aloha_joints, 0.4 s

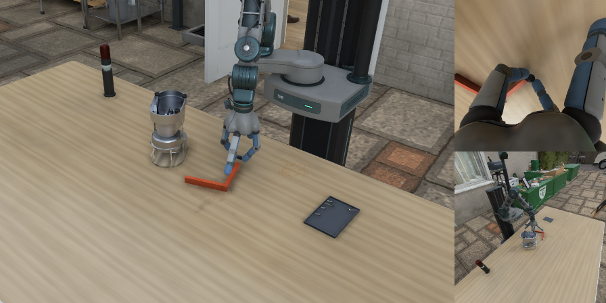R joints 61 -88 32 120 1 26 -81, 454 16 36, 6 2 -100, -32 95 0, 15, tips 0 -16 157, 121 0 141, 0 18 157, -122 0 140. Torso joints 574. Base. Camera 1530 742 888, -68 -49 -54, -60 80 3
[1.062, -1.544, 0.551, 2.087, 0.010, 0.447, -1.416, 0.09, 0.000, -0.016, 0.157, 0.121, 0.000, 0.141, 0.000, 0.018, 0.157, -0.122, 0.000, 0.140, 0.574, 0.000, 0.000, 0.000]

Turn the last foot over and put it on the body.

[1.026, -1.505, 0.548, 2.057, 0.004, 0.530, -1.213, 0.07, 0.000, -0.015, 0.157, 0.121, 0.000, 0.140, 0.000, 0.016, 0.157, -0.122, 0.000, 0.141, 0.574, 0.000, 0.000, 0.000]
